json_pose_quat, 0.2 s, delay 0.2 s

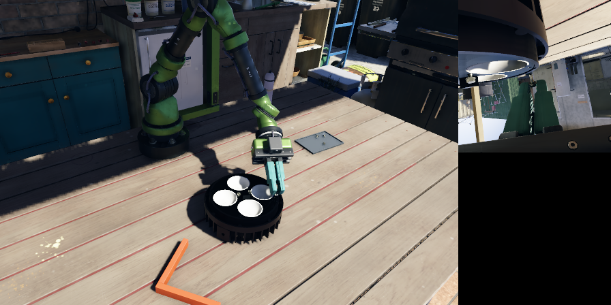R 467 62 107, 75 -44 -48, 50 86 -1, 8. Camera 861 -393 590, -66 51 -55, 59 80 4
{"arm": {"position": [0.467, 0.062, 0.107], "rotation": [0.490, 0.223, 0.832, -0.135], "gripper": 0.008}}

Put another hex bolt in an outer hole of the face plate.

{"arm": {"position": [0.463, 0.065, 0.102], "rotation": [0.556, 0.213, 0.789, -0.152], "gripper": 0.000}}
